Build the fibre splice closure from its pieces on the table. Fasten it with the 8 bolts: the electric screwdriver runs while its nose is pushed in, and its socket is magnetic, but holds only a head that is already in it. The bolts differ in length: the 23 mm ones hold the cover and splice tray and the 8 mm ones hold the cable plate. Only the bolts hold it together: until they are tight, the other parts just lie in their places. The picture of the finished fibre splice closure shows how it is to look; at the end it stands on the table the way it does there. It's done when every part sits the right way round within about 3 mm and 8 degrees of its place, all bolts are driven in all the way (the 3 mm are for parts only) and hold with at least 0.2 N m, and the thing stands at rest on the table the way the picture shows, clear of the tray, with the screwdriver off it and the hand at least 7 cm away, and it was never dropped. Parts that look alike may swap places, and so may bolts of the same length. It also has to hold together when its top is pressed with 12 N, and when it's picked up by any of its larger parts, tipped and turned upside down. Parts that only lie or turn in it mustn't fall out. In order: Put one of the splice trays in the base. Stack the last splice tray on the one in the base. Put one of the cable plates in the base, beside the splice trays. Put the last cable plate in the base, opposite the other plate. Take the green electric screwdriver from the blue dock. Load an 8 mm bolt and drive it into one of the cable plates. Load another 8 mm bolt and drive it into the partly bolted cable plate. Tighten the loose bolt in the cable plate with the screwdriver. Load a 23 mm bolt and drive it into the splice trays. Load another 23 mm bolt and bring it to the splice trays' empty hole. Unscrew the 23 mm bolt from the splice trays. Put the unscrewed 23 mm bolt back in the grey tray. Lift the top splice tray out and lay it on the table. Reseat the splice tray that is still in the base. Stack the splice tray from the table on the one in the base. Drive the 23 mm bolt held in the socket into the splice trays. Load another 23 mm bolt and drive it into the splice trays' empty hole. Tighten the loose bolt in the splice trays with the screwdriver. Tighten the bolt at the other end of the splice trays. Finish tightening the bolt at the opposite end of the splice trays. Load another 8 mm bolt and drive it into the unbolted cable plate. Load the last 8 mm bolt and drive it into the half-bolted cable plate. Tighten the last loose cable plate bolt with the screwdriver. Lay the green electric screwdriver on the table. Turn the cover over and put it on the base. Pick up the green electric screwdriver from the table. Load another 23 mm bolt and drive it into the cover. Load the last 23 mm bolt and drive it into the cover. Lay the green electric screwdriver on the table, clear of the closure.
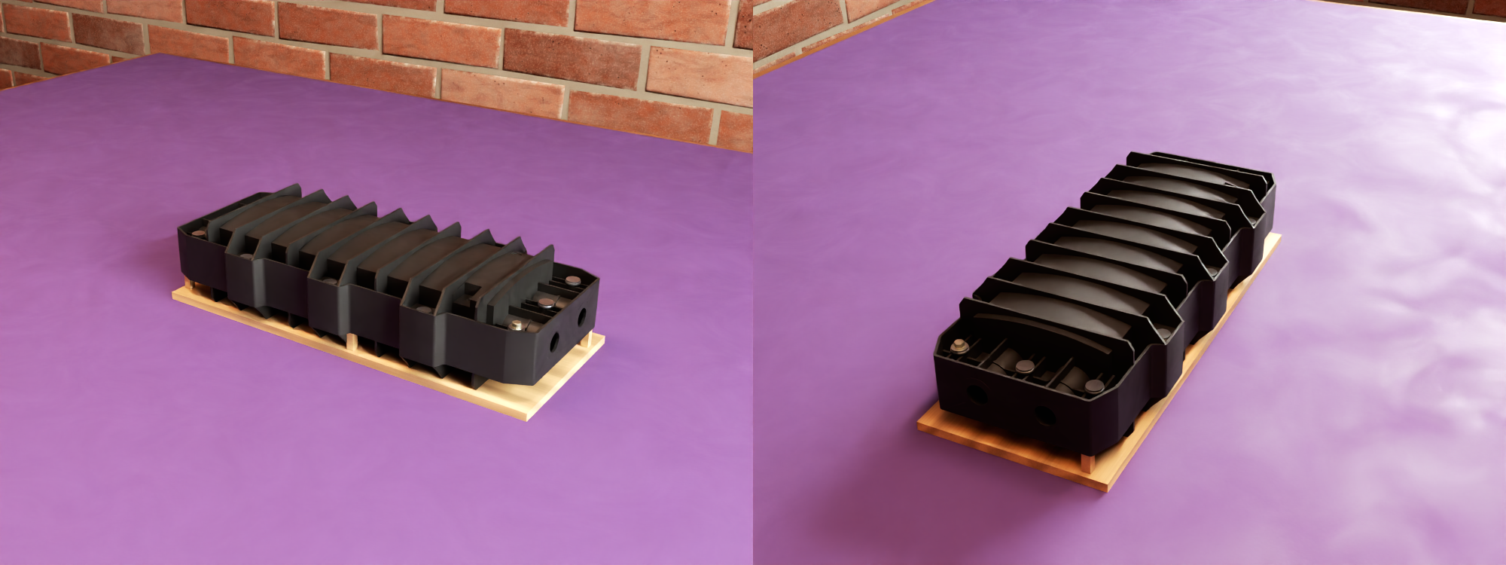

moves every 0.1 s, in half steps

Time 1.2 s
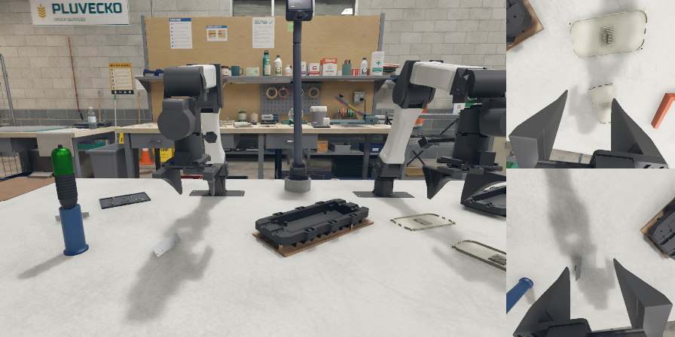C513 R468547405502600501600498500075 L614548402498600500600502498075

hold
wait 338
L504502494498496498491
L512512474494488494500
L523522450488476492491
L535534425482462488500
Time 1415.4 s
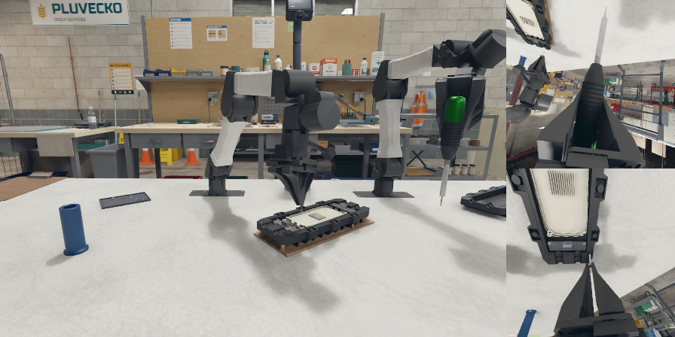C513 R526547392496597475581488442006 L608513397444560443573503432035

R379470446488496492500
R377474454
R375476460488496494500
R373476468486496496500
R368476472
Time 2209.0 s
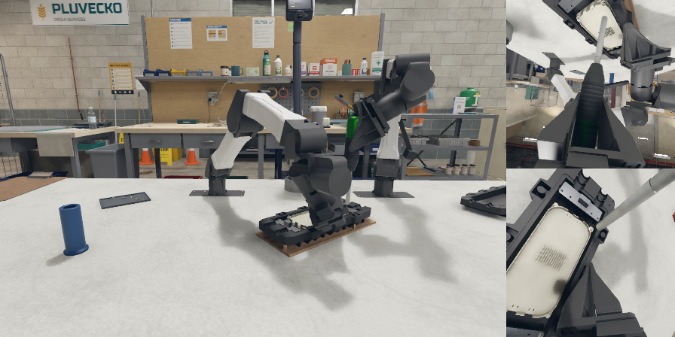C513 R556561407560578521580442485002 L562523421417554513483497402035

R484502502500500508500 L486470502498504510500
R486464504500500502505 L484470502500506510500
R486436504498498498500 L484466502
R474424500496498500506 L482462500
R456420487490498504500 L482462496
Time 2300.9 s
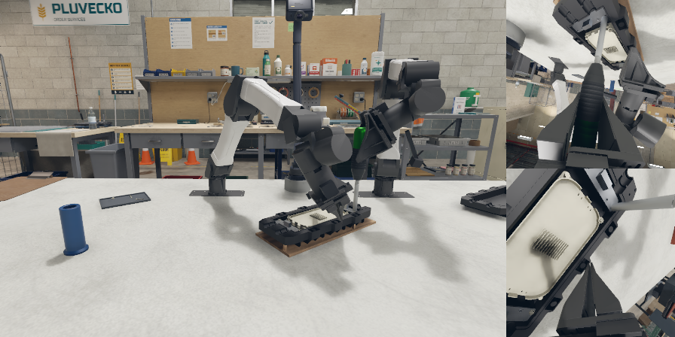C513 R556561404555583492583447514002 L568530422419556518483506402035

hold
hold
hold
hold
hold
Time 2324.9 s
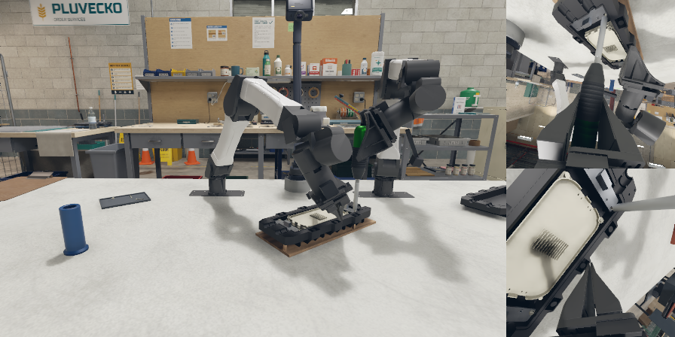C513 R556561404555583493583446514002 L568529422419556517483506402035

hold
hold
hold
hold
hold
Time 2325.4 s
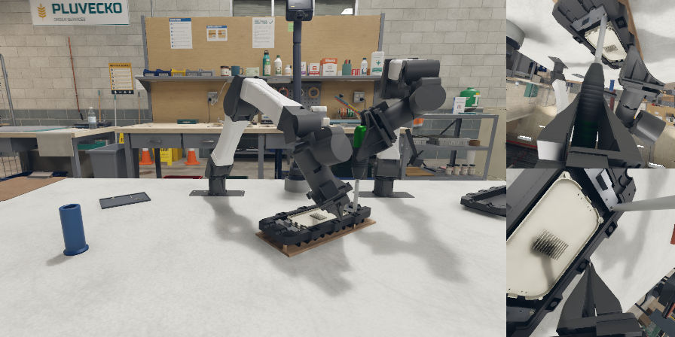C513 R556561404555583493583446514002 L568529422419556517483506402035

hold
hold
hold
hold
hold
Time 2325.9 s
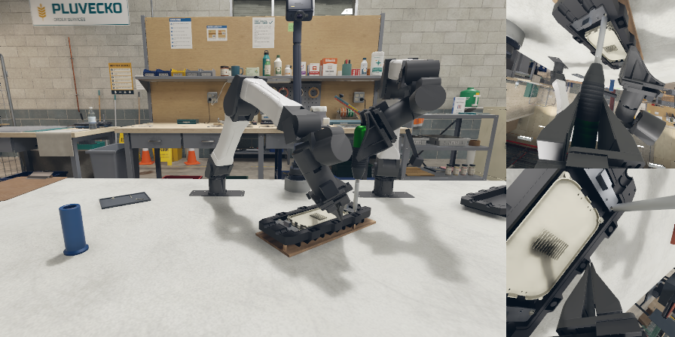C513 R556561404555583493583446514002 L568529422419556517483506402035

hold
hold
hold
hold
hold
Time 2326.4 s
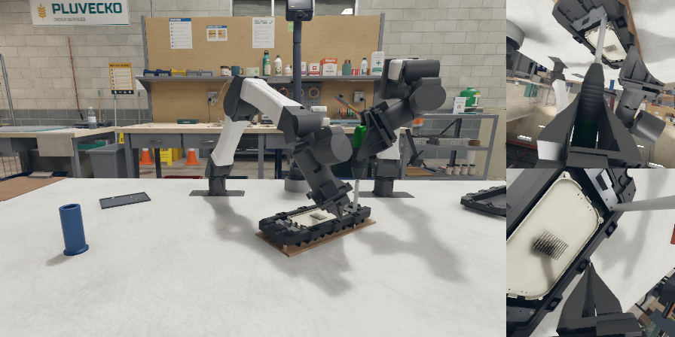C513 R556561404555583493583446514002 L568529422419556517483506402035

hold
hold
hold
hold
hold
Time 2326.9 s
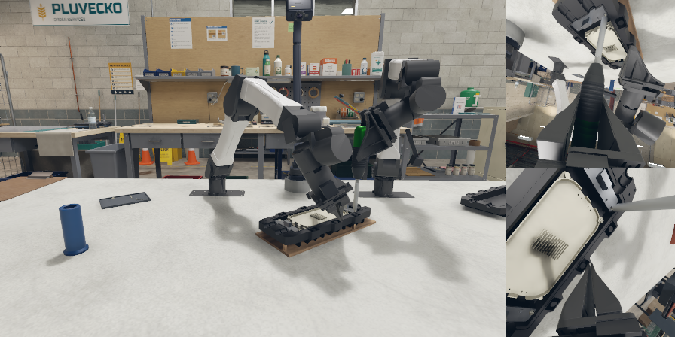C513 R556561404555583493583446514002 L568529422419556517483506402035

hold
hold
hold
hold
hold
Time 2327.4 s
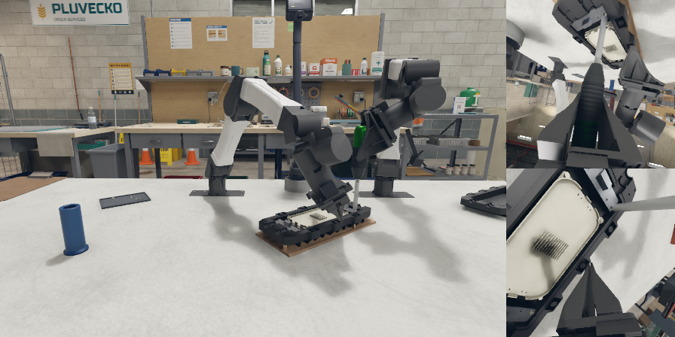C513 R556561404555583493583446514002 L568529422419556517483506402035

hold
hold
hold
hold
hold
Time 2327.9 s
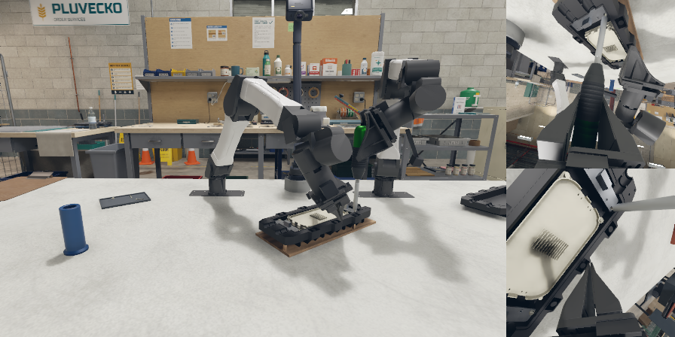C513 R556561404555583493583446514002 L568529422419556517483506402035

hold
hold
hold
hold
hold
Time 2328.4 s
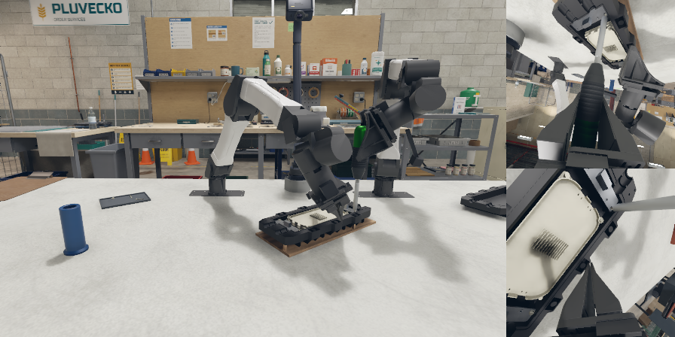C513 R556561404555583493583446514002 L568529422419556517483506402035

hold
hold
hold
hold
hold
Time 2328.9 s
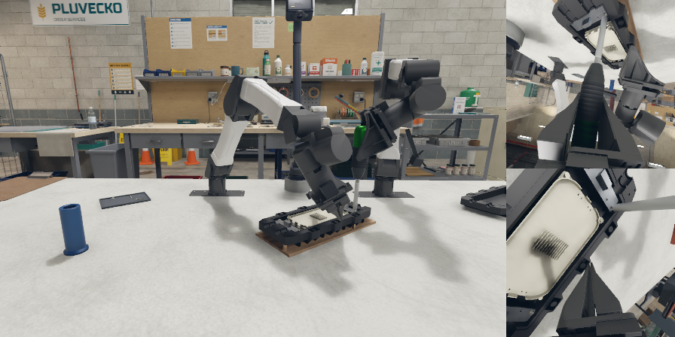C513 R556561404555583493583446514002 L568529422419556517483506402035

hold
hold
hold
hold
hold
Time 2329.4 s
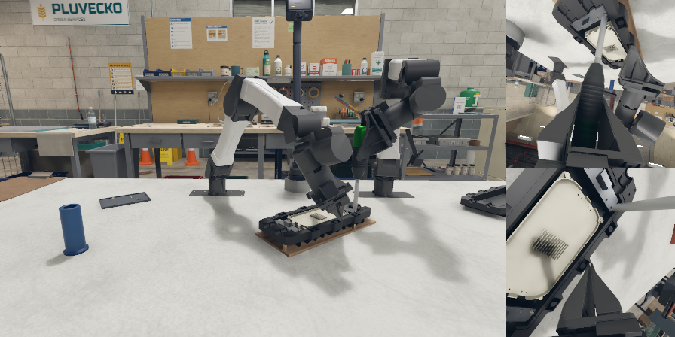C513 R556561404555583493583446514002 L568529422419556517483506402035

hold
hold
hold
hold
hold
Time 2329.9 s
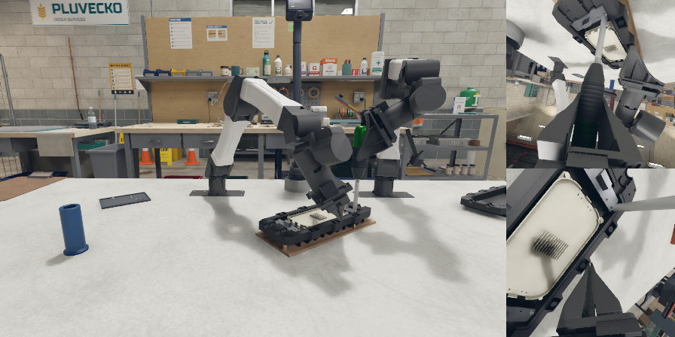C513 R556561404555583493583446514002 L568529422419556517483506402035

hold
hold
hold
hold
hold
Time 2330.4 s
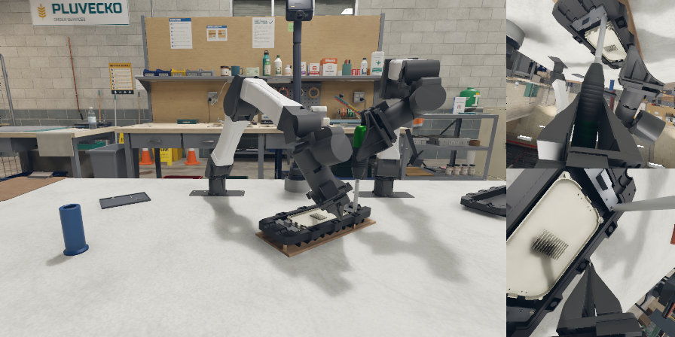C513 R556561404555583493583446514002 L568529422419556517483506402035

hold
hold
hold
hold
hold
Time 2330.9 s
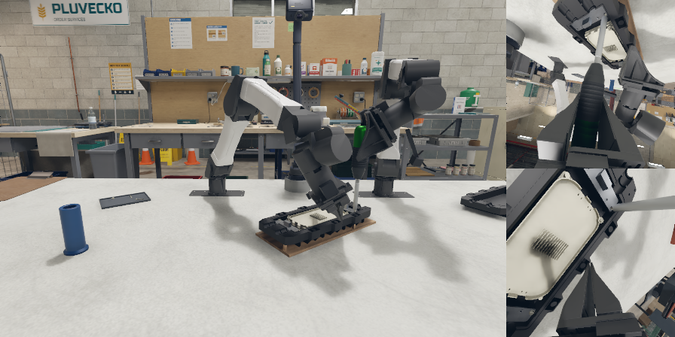C513 R556561404555583493583446514002 L568529422419556517483506402035

hold
hold
hold
hold
hold
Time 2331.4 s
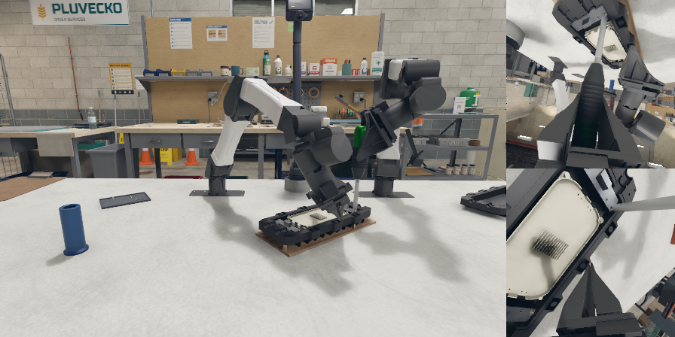C513 R556561404555583493583446514002 L568529422419556517483506402035

hold
hold
hold
hold
hold
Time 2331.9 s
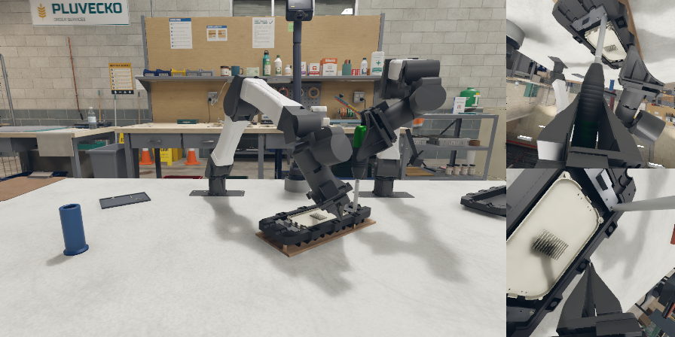C513 R556561404555583493583446514002 L568529422419556517483506402035

hold
L492494496500502506500
L490470502492502510500
L490452506488502514500
L488450506490500514500
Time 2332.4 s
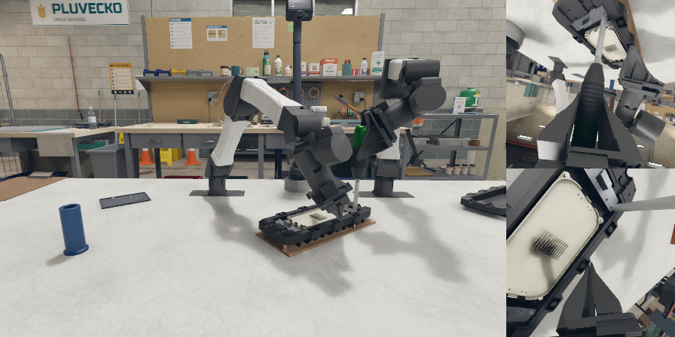C513 R556561404555583493583446514002 L568529422419556517483505402035

hold
hold
L488460502492500512500
L488478496498500510500
L488492492504500508500
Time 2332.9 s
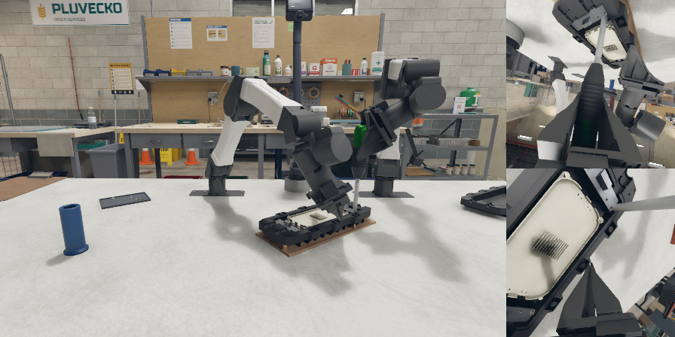C513 R556561404555583493583446514002 L568528422419556517484505402035

L490498492504500506500
L490502492506500504500
L490504492
L492504492
hold
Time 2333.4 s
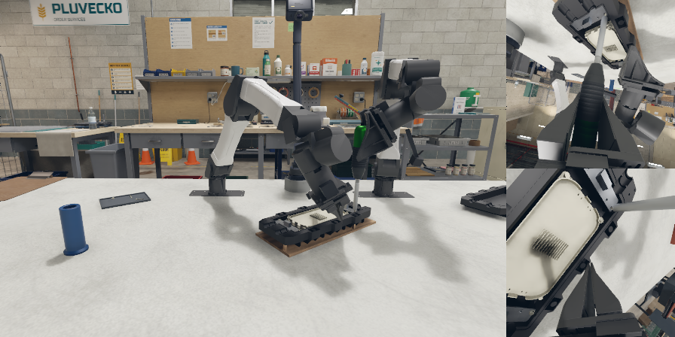C513 R556561404555583493583446514002 L568529422419556517484506402035

L492504494
hold
hold
hold
hold
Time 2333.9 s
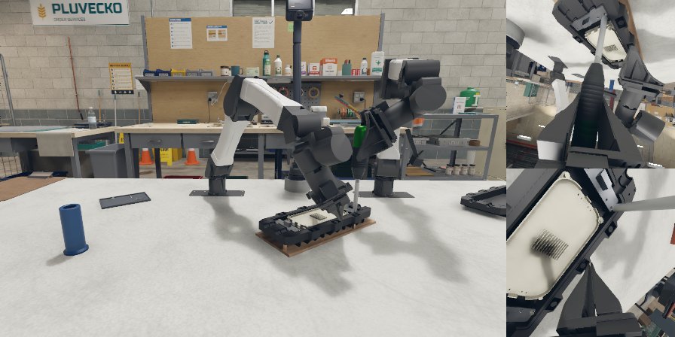C513 R556561404555583493583446514002 L568529422419556517484506402035

hold
hold
hold
hold
hold
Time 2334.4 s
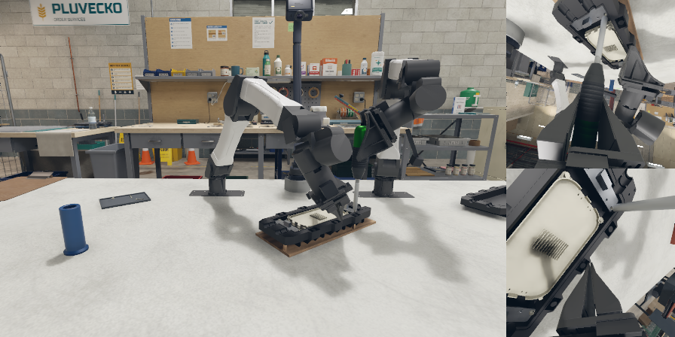C513 R556561404555583493583446514002 L568529422419556517484506402035

hold
hold
hold
hold
hold
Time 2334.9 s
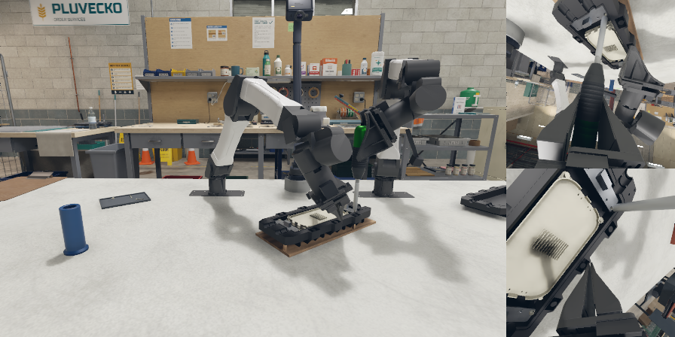C513 R556561404555583493583446514002 L568529422419556517484506402035

hold
hold
hold
hold
hold
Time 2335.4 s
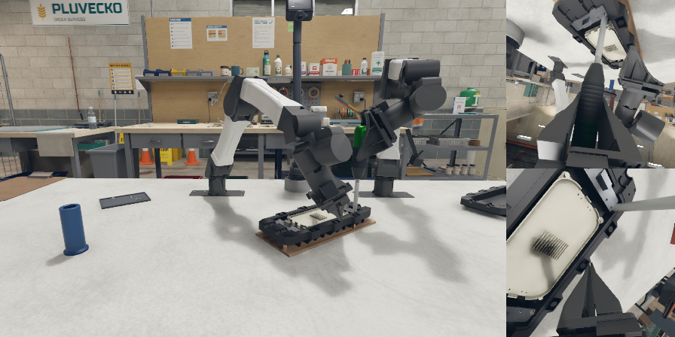C513 R556561404555583493583446514002 L568529422419556517484506402035

hold
hold
hold
hold
hold
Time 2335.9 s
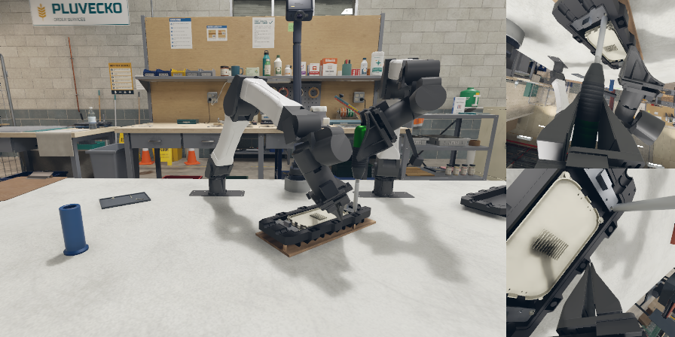C513 R556561404555583493583446514002 L568529422419556517484506402035

hold
hold
hold
hold
hold
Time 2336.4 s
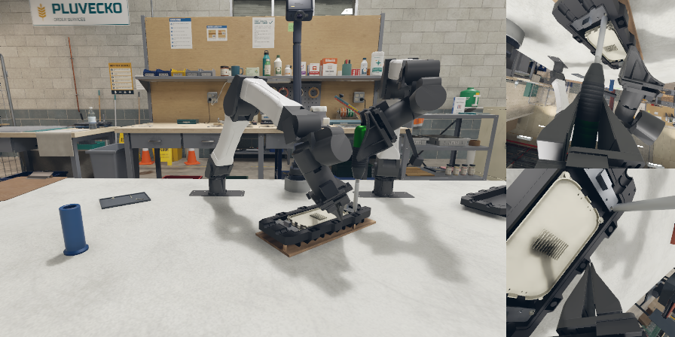C513 R556561404555583493583446514002 L568529422419556517484506402035

hold
hold
hold
hold
hold
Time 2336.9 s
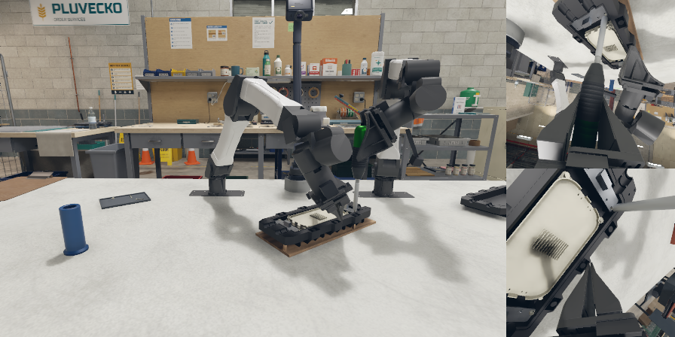C513 R556561404555583493583446514002 L568529422419556517484506402035

hold
hold
hold
hold
hold
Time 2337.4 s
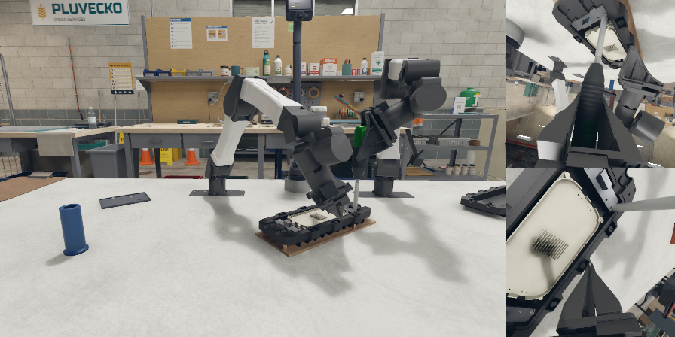C513 R556561404555583493583446514002 L568529422419556517484506402035

hold
hold
hold
hold
hold
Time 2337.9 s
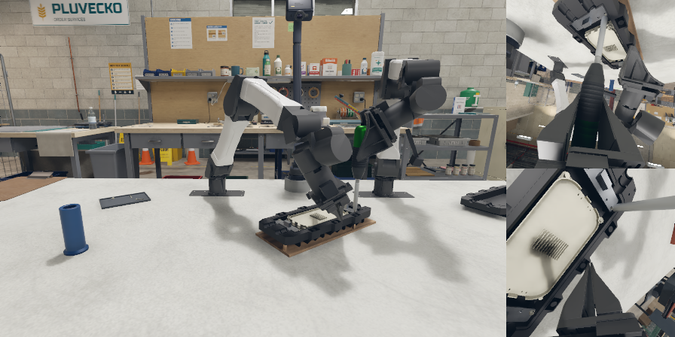C513 R556561404555583493583446514002 L568529422419556517484506402035

hold
hold
hold
hold
hold
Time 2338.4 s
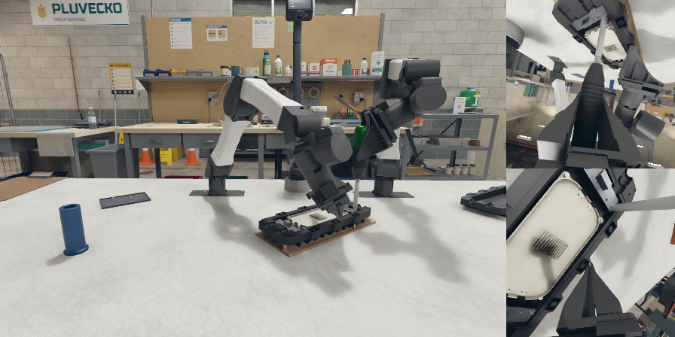C513 R556561404555583493583446514002 L568529422419556517484506401035

hold
hold
hold
hold
hold
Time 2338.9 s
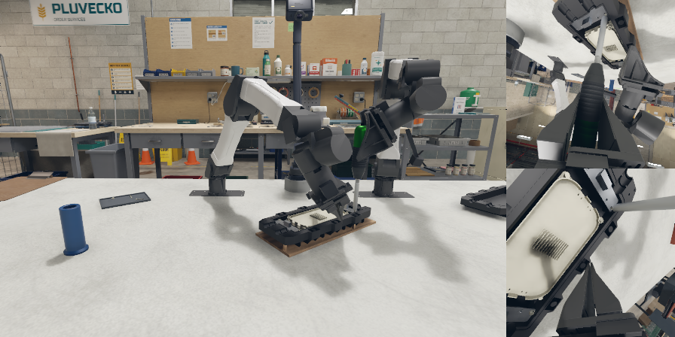C513 R556561404555583493583446514002 L568529422419556517484506401035

hold
hold
hold
hold
hold
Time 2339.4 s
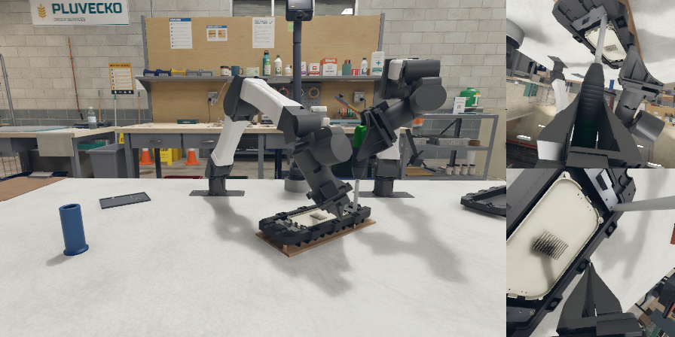C513 R556561404555583493583446514002 L568529422419556517484506401035

hold
hold
hold
hold
hold
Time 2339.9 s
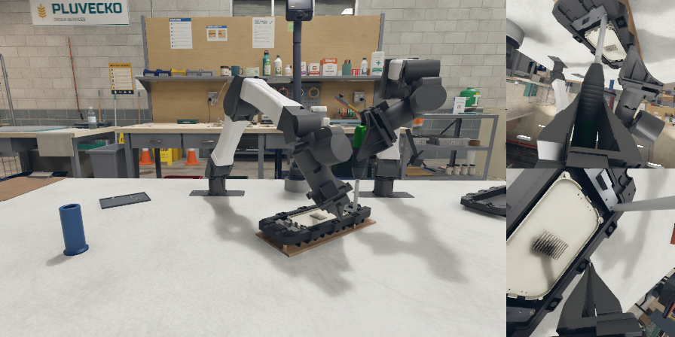C513 R556561404555583493583446514002 L568529422419556517484506401035

hold
hold
hold
hold
hold
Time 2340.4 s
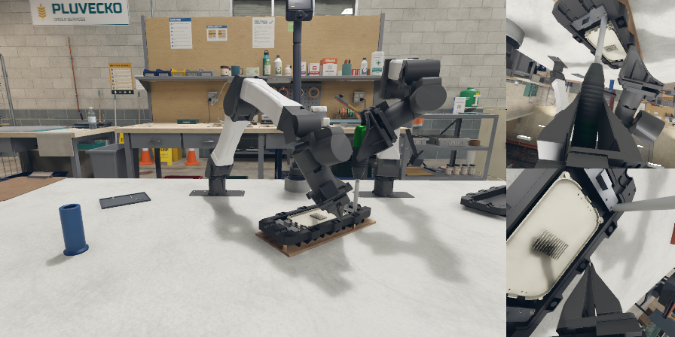C513 R556561404555583493583446514002 L568529422419556517484506401035

hold
L492500496
L490478498496500508500
L488454502488500514500
L488450504
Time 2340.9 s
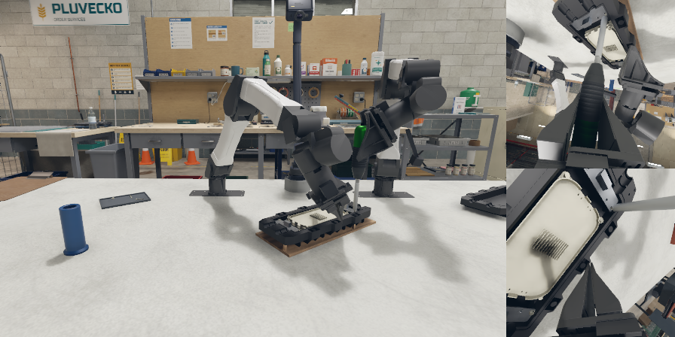C513 R556561404555583493583446514002 L568529422419556517484506401035

hold
L488452504
L488456502
L488474498496500510500
L488490492502500508500
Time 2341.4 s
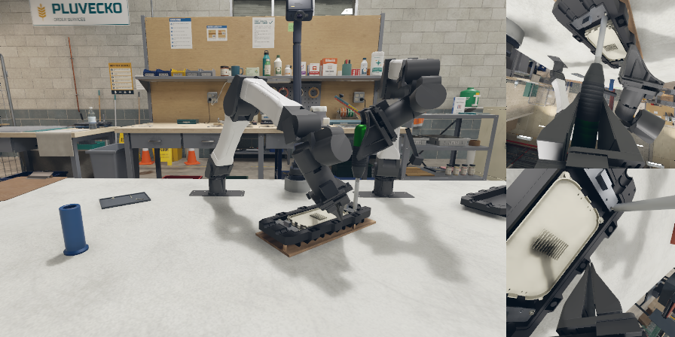C513 R556561404555583493583446514002 L568528422418556516484505401035

L488498490504500506500
L490502490506500506500
L492504492506500504500
hold
L492494494
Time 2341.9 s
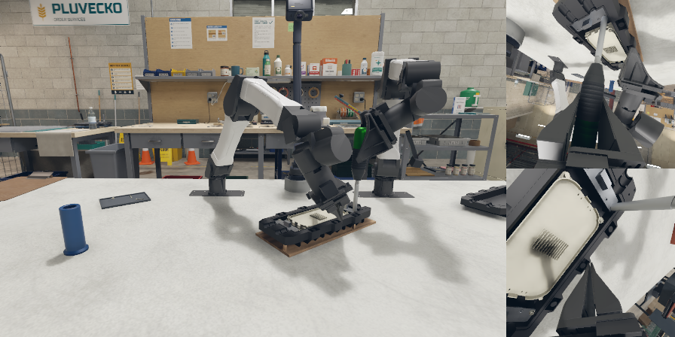C513 R556561404555583493583446514002 L568529422419556517484508402035

hold
hold
hold
hold
hold
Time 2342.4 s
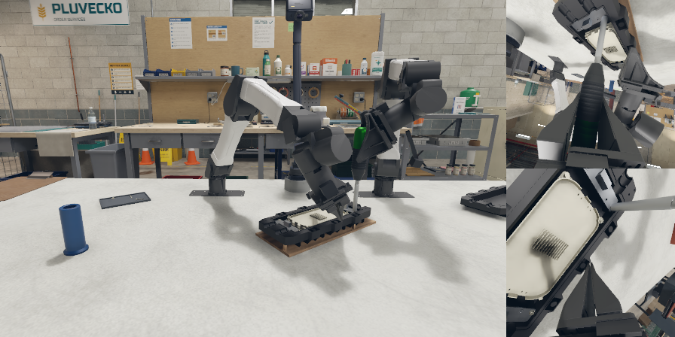C513 R556561404555583493583446514002 L568529422419556517484508402035

hold
hold
hold
hold
hold
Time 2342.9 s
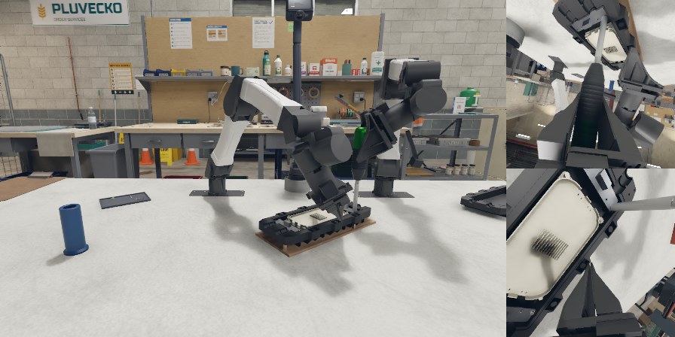C513 R556561404555583493583446514002 L568529422419556517484508402035

hold
hold
hold
hold
hold
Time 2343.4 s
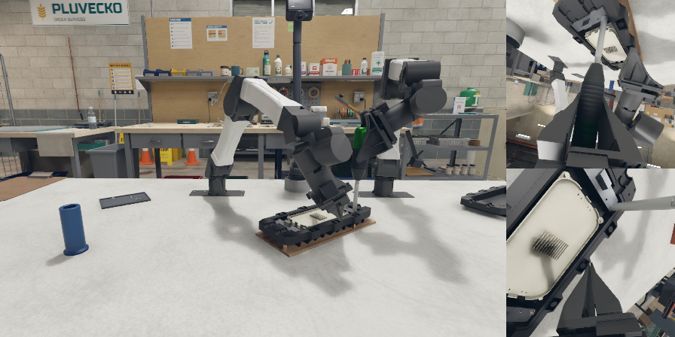C513 R556561404555583493583446514002 L568529422419556517484508402035

hold
hold
hold
hold
hold
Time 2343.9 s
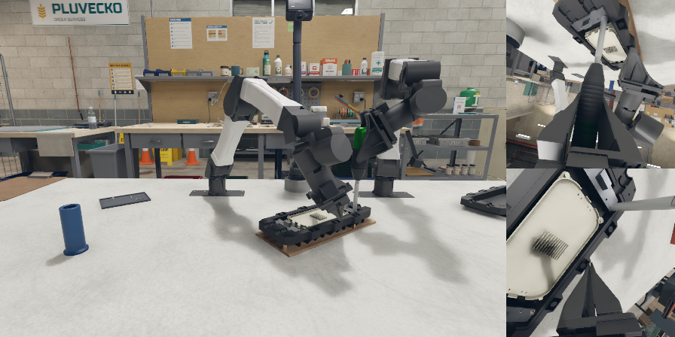C513 R556561404555583493583446514002 L568529422419556517484508402035

hold
hold
hold
hold
hold
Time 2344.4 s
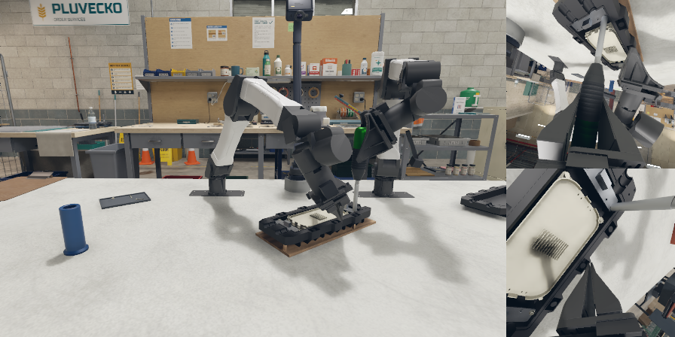C513 R556561404555583493583446514002 L568529422419556517484508402035

hold
hold
hold
hold
hold
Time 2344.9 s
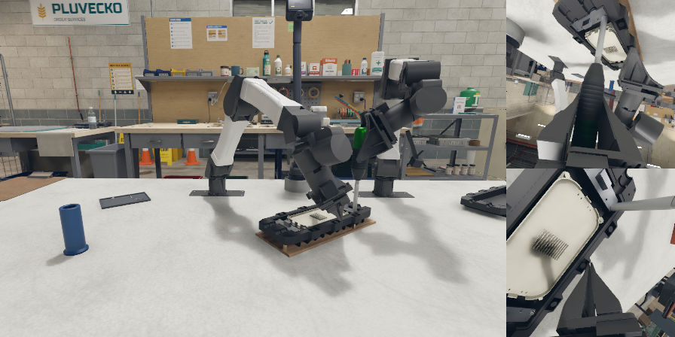C513 R556561404555583493583446514002 L568529422419556517484508402035

hold
hold
hold
hold
hold
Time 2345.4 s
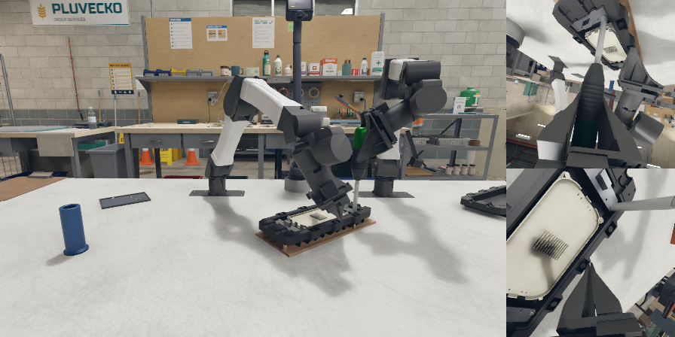C513 R556561404555583493583446514002 L568529422419556517484508402035

hold
hold
hold
hold
L492486498498500506500
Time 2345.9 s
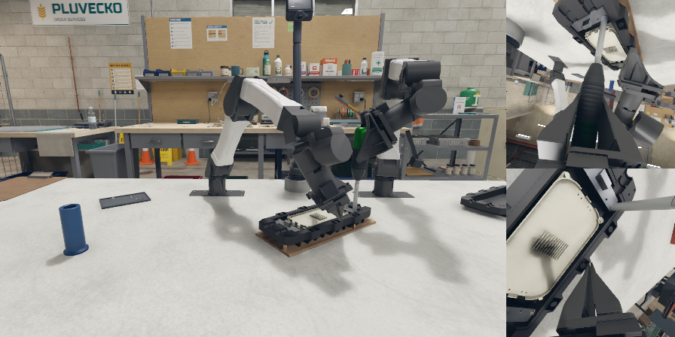C513 R556561404555583493583446514002 L568529422419556518484508402035

L490464502490500512500
L488452502484502514500
L488450498478506516500
hold
L488452498480504514500
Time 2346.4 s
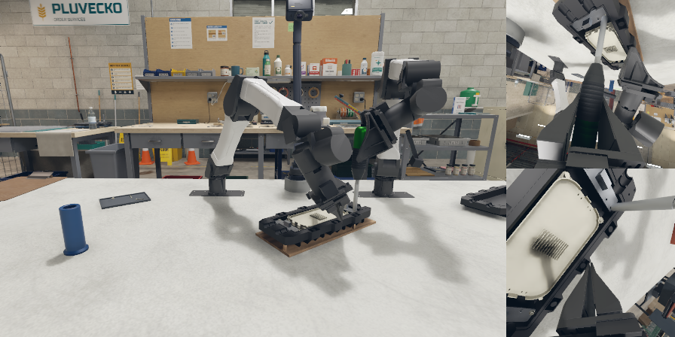C513 R556561404555583493583446514002 L568529422419556517484507402035

L486464496488502514500
L486482492496502510500
L486496490500502508500
L488500490502502508500
L490502490502502506500
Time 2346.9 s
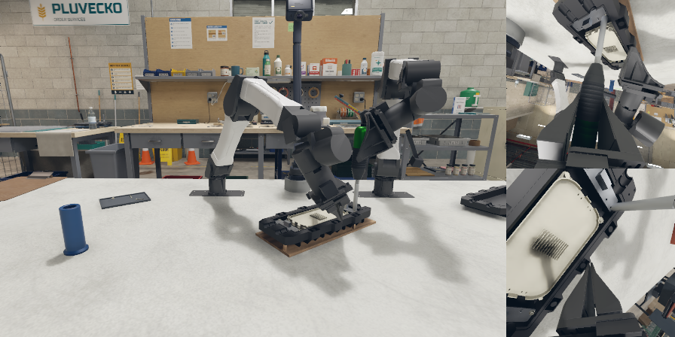C513 R556561404555583493583446514002 L568529422419556518484507402035

L490500490
L490500492500502506500
hold
hold
hold
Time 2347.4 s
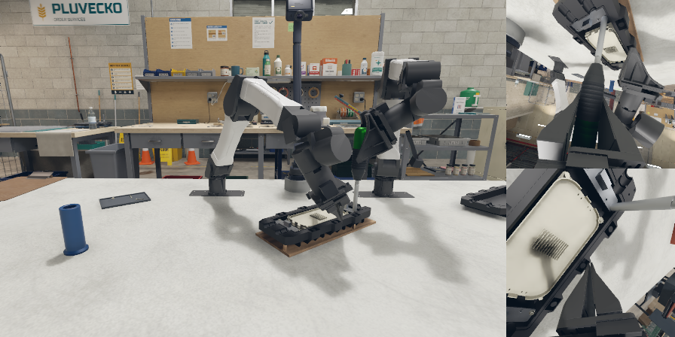C513 R556561404555583493583446514002 L568530422419556518484508402035

hold
hold
hold
hold
hold
